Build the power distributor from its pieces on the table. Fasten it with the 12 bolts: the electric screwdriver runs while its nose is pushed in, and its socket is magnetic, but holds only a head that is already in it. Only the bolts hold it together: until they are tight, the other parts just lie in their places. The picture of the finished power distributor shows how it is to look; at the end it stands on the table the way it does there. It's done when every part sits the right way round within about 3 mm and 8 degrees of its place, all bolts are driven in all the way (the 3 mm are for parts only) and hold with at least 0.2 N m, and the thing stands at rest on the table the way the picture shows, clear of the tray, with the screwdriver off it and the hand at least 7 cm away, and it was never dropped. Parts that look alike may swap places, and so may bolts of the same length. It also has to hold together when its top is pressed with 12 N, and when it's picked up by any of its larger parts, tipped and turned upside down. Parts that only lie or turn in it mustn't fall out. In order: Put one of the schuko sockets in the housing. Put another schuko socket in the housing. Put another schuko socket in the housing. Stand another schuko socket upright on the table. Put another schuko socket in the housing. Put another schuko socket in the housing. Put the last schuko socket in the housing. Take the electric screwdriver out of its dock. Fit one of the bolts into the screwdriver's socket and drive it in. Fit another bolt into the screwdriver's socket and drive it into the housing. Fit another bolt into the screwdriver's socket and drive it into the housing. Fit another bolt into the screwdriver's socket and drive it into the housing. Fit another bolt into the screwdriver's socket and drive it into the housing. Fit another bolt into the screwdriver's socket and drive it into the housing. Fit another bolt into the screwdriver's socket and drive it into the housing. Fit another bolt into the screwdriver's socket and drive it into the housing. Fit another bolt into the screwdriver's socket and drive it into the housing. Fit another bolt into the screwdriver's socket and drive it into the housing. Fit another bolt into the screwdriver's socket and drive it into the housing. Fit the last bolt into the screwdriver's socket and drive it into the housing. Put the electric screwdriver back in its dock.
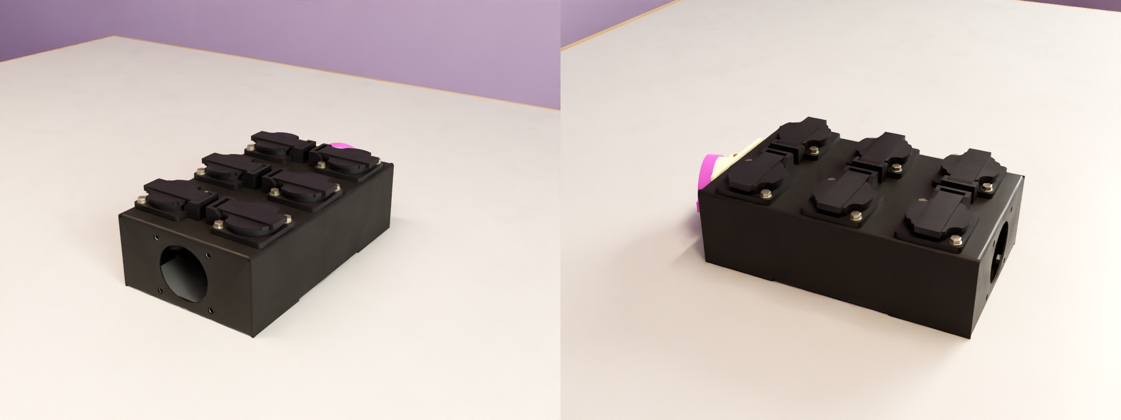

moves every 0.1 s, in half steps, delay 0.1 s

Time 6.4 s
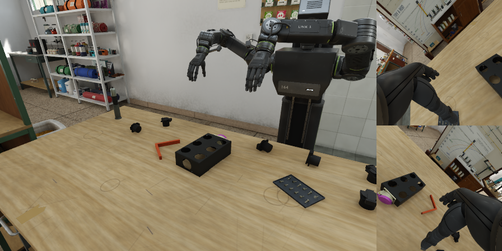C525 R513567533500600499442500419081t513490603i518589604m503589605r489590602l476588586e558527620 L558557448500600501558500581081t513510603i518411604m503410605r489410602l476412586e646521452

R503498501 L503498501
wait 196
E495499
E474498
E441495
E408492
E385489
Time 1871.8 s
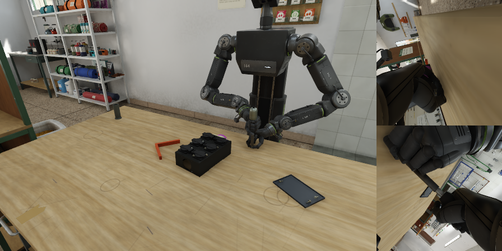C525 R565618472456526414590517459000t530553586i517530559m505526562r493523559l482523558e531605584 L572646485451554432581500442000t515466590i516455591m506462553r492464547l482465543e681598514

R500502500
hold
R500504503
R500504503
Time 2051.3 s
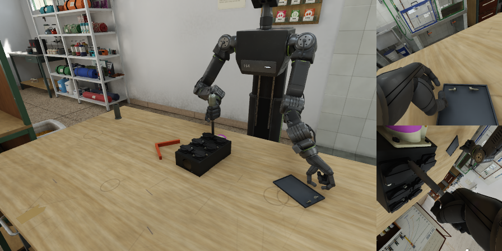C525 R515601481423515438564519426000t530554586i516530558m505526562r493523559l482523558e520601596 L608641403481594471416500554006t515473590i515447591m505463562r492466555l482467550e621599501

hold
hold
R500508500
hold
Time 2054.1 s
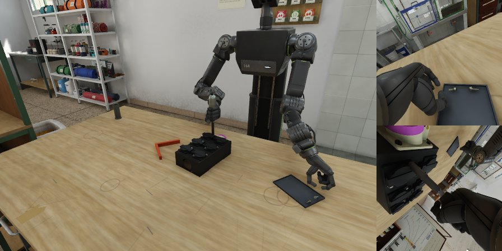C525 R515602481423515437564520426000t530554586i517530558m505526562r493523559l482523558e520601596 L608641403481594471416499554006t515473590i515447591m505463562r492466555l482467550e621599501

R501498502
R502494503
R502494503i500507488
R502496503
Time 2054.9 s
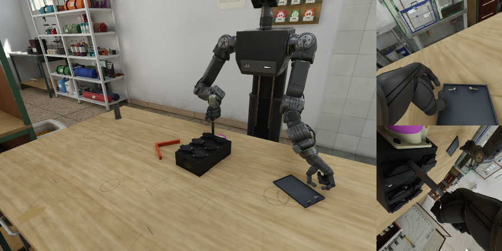C525 R515601481423514438564520425000t530554586i517530558m505526562r493523559l482523558e521601596 L608641403481594471416500554006t515473590i515447591m505463562r492466555l482467550e621599501

hold
hold
hold
hold
hold
Rm500513487
hold
hold
hold
hold
hold
hold
hold
hold
hold
Ri501507488
hold
hold
hold
hold
hold
hold
Rr499514485
hold
hold
hold
hold
hold
Rr498514486
hold
hold
Rm499513487
hold
Ri500507488
hold
hold
hold
hold
hold
hold
hold
Rm500513487
hold
Rl500512478
hold
hold
hold
hold
Ri500507487r498514486l499511478
hold
hold
Rl499511478
hold
hold
hold
hold
hold
hold
hold
Ri501507488l498511478
hold
hold
hold
hold
hold
Rl499512478
hold
hold
Rl499512478
hold
hold
Rr498515486
hold
hold
hold
hold
hold
hold
hold
Ri500507488
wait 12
Rr499515486
hold
hold
hold
Rl499512478
hold
hold
hold
hold
Rr498514486
hold
hold
hold
hold
hold
hold
hold
hold
Rr498514486
hold
hold
Ri501507488
hold
hold
hold
hold
hold
hold
hold
hold
hold
hold
hold
L500500500t499502500i499498500
L498502497
Rl499511478 L495504494i500499500
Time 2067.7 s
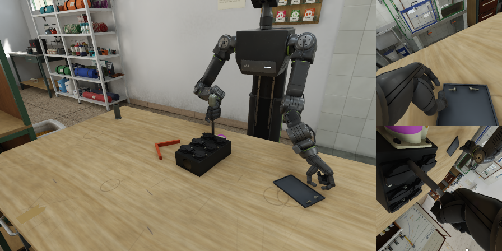C525 R515601481423514438564520425000t530553586i517530558m505526562r493523559l482523558e521601596 L608641403481594471416499554007t514474590i515446591m505463562r492466555l482467550e621599501

Ri500507488 L494506492500502500500
L494506492
L494506492
L494506492
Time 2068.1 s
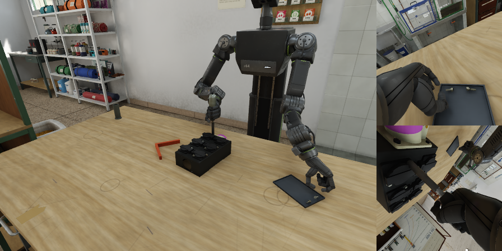C525 R515601481423514438564520425000t530554586i517530558m505526562r493523559l482523558e521601596 L607642401481594472416500555008t514475590i515446591m505463562r492466555l482467550e621598499

L494506492
L494506492498502501500
L494506492
L494506492
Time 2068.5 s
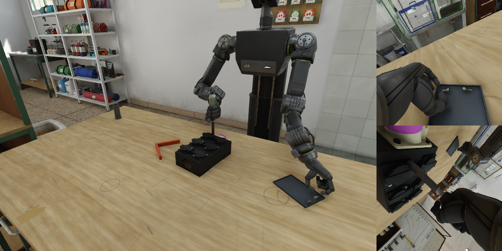C525 R515601481423514438564520425000t530554586i517530558m505526562r493523559l482523558e521601596 L606643400480594471417500555008t514475590i515446591m505463562r492466555l482467550e620597497

L494504492500502500500
L494506492
L496506495
L499508498
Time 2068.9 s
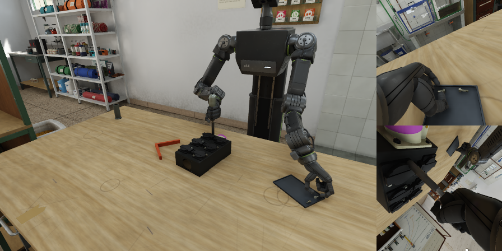C525 R515601481423514438564520425000t530554586i517530558m505526562r493523559l482523558e521601596 L605645398480594472417500556008t514475590i515446591m505463562r492466555l482467550e620595495

L500506500
L500508503
L500506503
L501506502
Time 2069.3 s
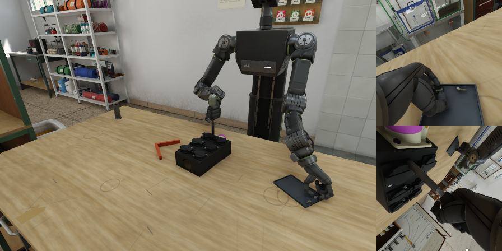C525 R515601481423514438564520425000t530554586i517530558m505526562r493523559l482523558e521601596 L604646398480594472417500556008t514475590i515446591m505463562r492466555l482467550e620595494

R501498502502500499500 L501498502
hold
hold
Li499500501
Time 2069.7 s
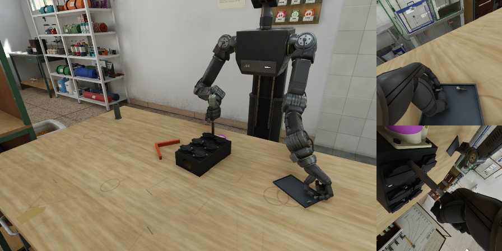C525 R515601481423515438564520426000t530554586i517530558m505526562r493523559l482523558e520601596 L604646398480594472417500556008t514475590i515446591m505463562r492466555l482467550e620595494

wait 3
Li499499500
hold
hold
Rm500514488 L500498503
L496498505
L495498506
L493500508
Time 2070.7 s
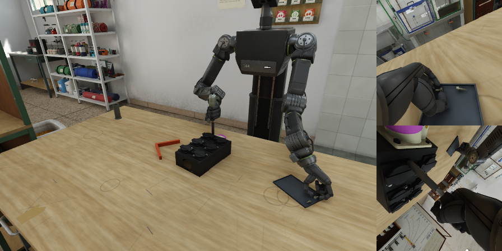C525 R515601481423515438564520425000t530554586i517530558m505526562r493523559l482523558e520601596 L604646398480594472417500556008t514475590i514445592m505463562r492466555l482467550e620595495

Rm500513487 L493498508
L493498508i500501500
Ri501507488 L493498508
L495498506
